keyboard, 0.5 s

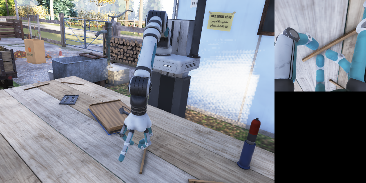R 23 481 680, 0 100 0, 99 0 -17, 22, tips 0 -19 133, 109 -35 133, 11 15 133, -11 16 133, -112 -36 130. Base. Camera 1293, 2 34 94, 100 -5 0

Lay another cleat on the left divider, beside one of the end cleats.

> d34 f40 s6
